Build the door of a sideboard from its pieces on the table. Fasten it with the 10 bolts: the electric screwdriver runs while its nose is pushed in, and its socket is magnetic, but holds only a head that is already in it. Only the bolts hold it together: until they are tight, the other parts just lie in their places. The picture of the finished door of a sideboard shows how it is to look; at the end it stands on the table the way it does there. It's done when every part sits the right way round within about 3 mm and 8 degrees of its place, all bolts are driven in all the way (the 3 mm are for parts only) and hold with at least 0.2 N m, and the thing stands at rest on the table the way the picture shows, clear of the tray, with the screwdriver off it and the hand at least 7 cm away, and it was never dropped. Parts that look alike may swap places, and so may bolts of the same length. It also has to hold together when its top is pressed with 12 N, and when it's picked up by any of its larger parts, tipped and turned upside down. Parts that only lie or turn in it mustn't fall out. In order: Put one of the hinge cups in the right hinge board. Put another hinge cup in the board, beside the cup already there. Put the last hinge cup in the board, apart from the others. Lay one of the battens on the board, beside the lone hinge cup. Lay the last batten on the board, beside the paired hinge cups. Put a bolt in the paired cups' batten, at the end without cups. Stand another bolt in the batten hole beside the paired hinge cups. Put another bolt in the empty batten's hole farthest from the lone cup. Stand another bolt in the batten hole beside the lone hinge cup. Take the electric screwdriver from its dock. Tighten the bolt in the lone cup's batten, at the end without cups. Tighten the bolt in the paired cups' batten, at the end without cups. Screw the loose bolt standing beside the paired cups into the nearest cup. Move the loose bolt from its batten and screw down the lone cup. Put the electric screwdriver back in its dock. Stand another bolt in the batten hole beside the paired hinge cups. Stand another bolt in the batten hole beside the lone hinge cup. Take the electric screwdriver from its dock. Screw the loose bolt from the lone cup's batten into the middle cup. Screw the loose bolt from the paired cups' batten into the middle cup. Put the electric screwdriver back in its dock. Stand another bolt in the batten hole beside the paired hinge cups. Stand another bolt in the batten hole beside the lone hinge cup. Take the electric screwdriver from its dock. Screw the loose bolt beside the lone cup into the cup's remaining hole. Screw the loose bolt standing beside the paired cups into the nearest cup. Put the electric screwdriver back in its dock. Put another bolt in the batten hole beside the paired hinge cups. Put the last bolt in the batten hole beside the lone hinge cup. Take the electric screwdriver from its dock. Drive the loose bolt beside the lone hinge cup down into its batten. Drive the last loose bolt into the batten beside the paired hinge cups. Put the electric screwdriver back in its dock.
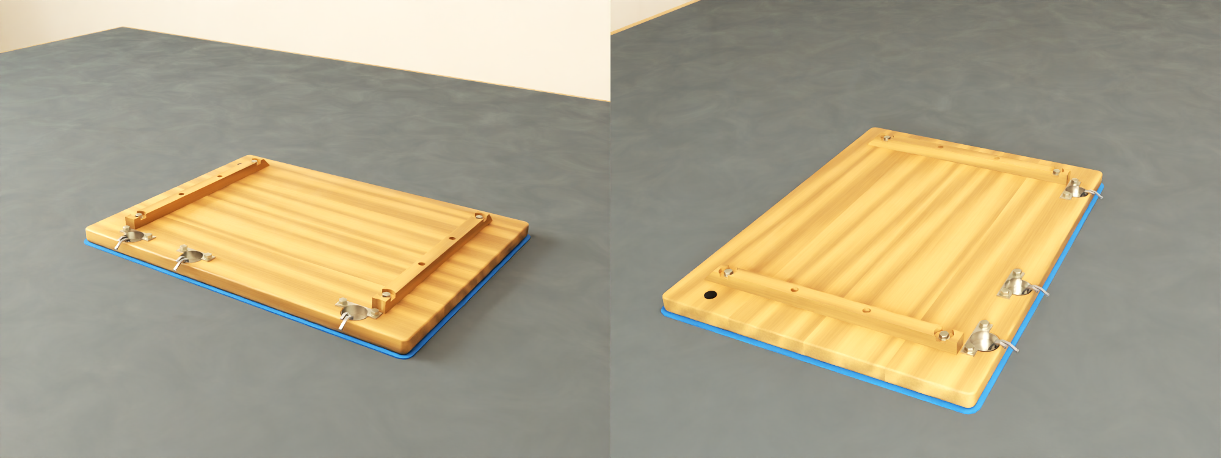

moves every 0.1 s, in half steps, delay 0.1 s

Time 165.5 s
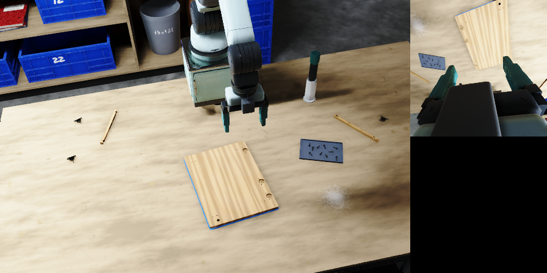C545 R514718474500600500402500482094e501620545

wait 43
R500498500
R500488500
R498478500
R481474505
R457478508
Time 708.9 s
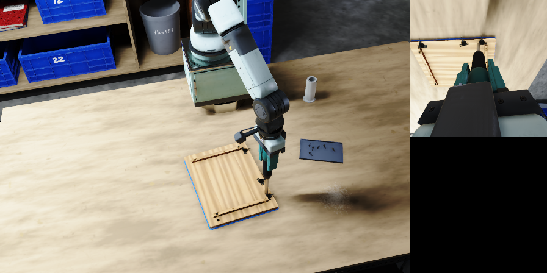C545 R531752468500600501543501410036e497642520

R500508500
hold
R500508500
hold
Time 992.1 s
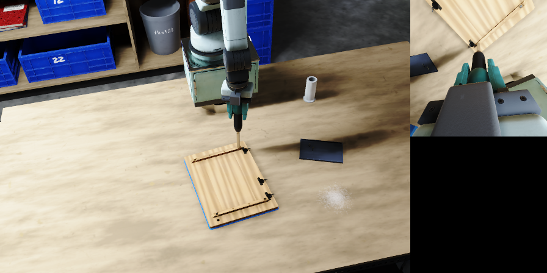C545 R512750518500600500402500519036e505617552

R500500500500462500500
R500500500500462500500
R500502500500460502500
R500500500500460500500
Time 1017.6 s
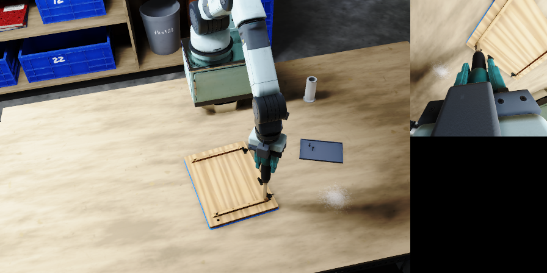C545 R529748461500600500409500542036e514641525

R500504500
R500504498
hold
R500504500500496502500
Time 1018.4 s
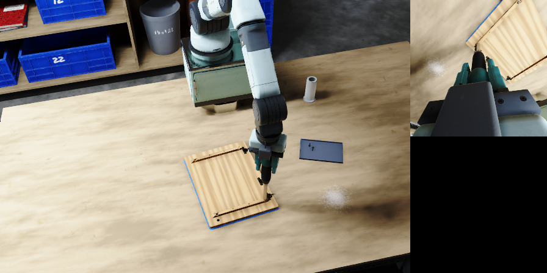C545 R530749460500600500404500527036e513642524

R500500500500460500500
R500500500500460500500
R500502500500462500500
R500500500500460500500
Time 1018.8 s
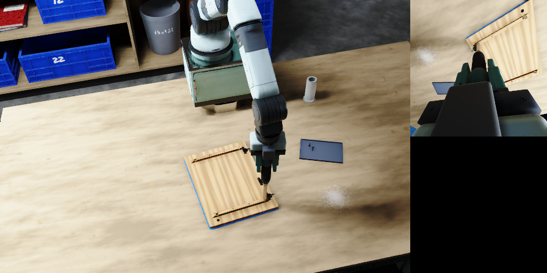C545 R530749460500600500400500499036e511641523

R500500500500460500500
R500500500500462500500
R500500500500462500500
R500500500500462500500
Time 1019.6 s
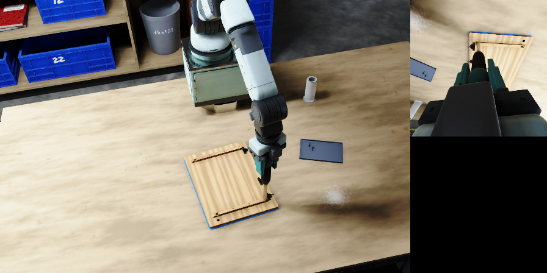C545 R530750460500600500417500445036e505642521

R500500500500478500500
hold
hold
hold
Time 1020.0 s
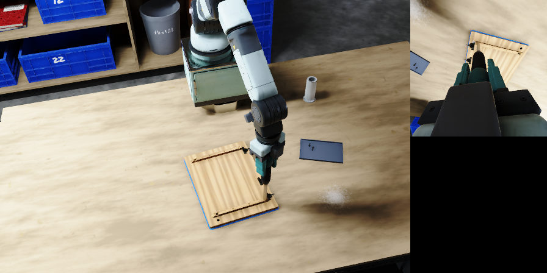C545 R530750460501600500425500434036e504642521

hold
hold
Re511500502
hold
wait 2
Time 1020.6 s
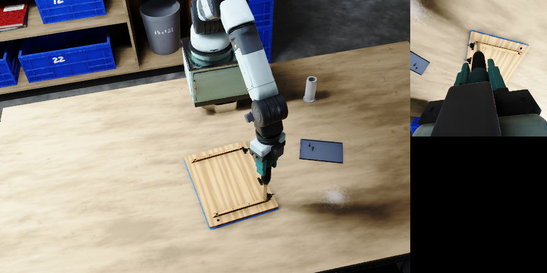C545 R530750460500600500425500434036e505642521

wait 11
R500500500500498500500
R500500500500476500500
R500500500500448500500
R500500500500432500500
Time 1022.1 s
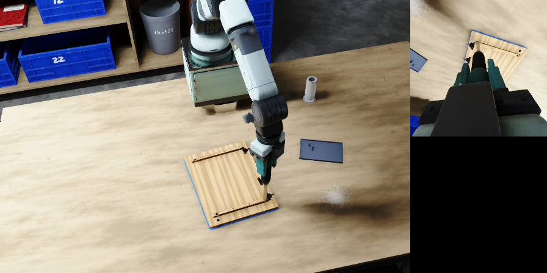C545 R530750460500600500433500426036e505642521

R500498500500430500500
R500496500500446500500
R500492500500468500500
R500486500500484500500
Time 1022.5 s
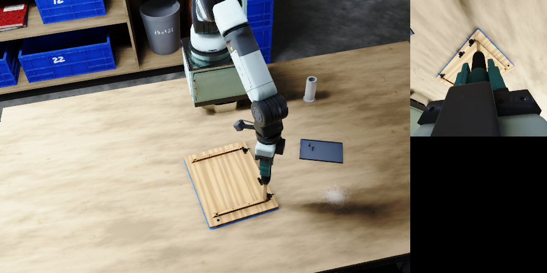C545 R530750460500600500470500404036e501643520

R500482500
R500478500
R500476500
R500476502
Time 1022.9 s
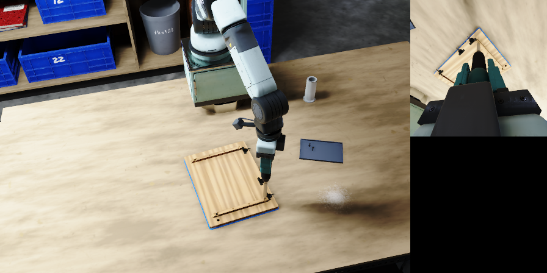C545 R530746461500600500475500403036e500642521

R502478501
R514492505
R523508509
R521522510
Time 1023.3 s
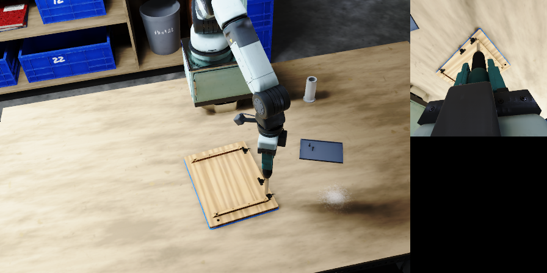C545 R531743461500600500474500403036e500640522

R511524504
R504518501
R502510500
R500504498
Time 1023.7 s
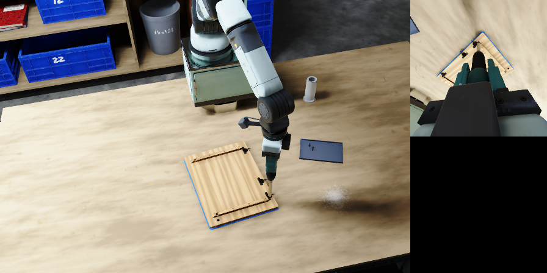C545 R534748462500600500474500403036e502642521

hold
R500498500
hold
hold
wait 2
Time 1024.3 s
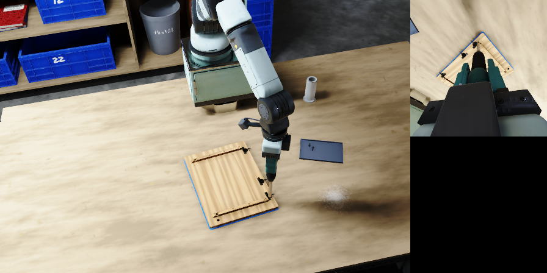C545 R534749462500600500474500403036e502642521

hold
hold
hold
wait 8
R500500498
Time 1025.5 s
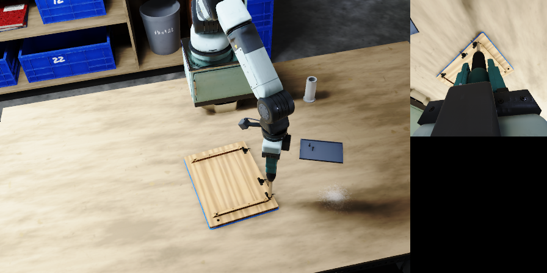C545 R534748462500600500474500403036e502642521

R500504498
R498504500
R500504500
R500504500
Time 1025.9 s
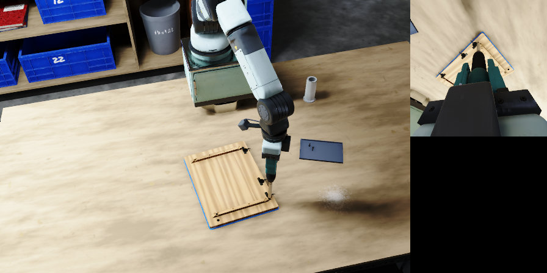C545 R533749462500600500474500403036e502643520

R500504500
R500502500
R500502500
hold
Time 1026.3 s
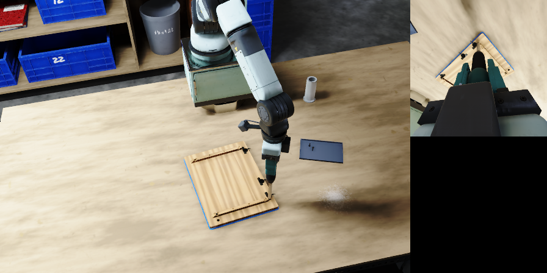C545 R534751462500600500474500403036e502643520

R500502500
hold
R500502500
R500502500
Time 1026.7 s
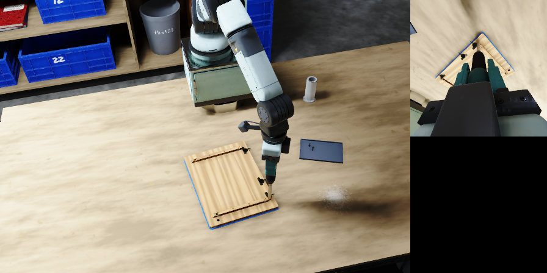C545 R533751462500600500474500403036e502644520

hold
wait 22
R500506500
R500508500
hold
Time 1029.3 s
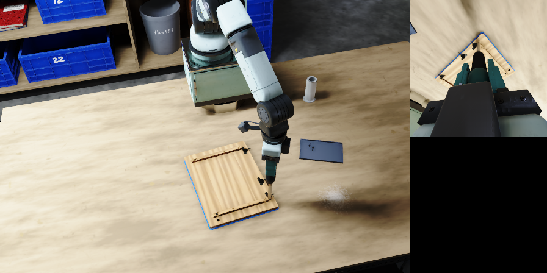C545 R533752462500600500474500403036e502644519

R500506500
R500508500
R500508500
hold
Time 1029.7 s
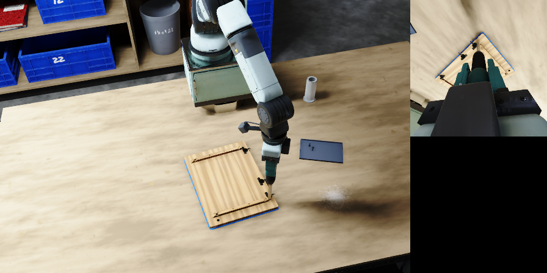C545 R534752462500600500474500403036e502644519

R500508500498500500500
hold
R500508500
hold
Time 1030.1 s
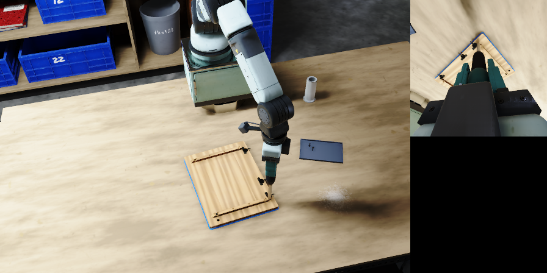C545 R534752462500600500475500403036e503644519

hold
R500508500
hold
R500508500
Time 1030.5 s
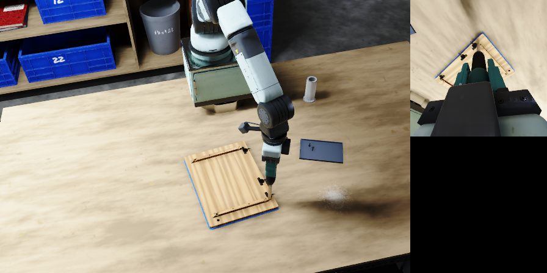C545 R534752462500600500475500403036e503644519

hold
R500510500
hold
hold
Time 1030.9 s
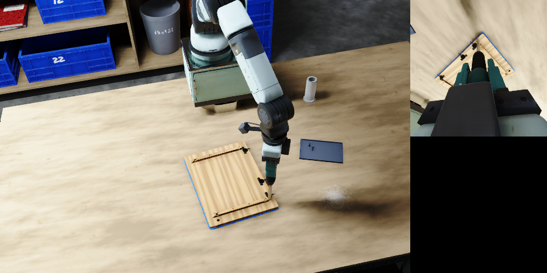C545 R534753462500600500475500403036e503644519

hold
hold
hold
hold
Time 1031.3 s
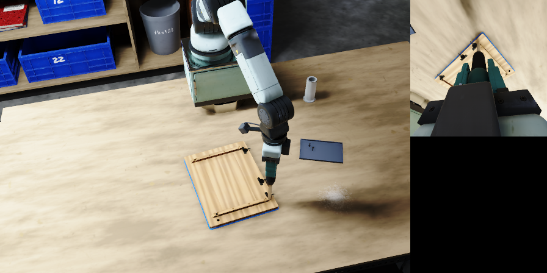C545 R534753462500600500475500403036e503644519

hold
R500508500
hold
hold
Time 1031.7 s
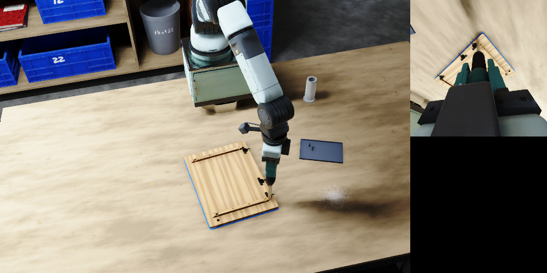C545 R534753462500600500475500403036e503644519

R500510500
hold
R500508500
hold
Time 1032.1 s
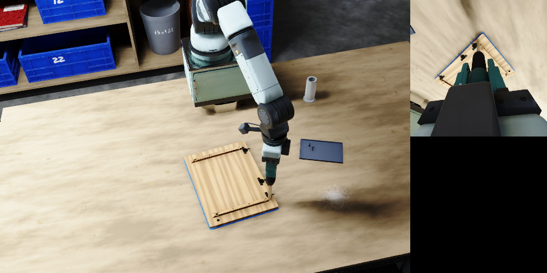C545 R534753462500600500475500403036e503645519

hold
R500508500
hold
hold
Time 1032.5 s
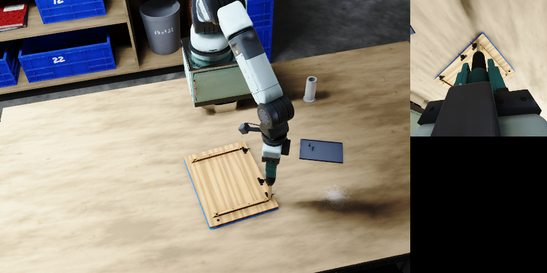C545 R534753462500600500475500403036e503645519

R500510500
hold
R500508500
hold
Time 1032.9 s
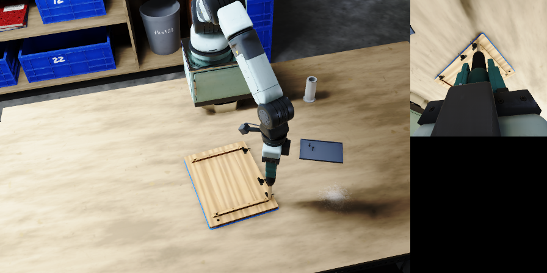C545 R534753462500600500475500403036e503645519

hold
R500508500
hold
hold
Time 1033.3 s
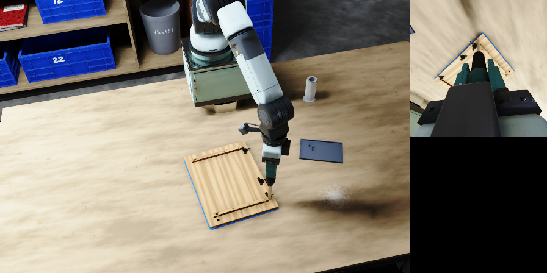C545 R534753462500600500475500403036e503645519

hold
hold
hold
Re513502501
hold
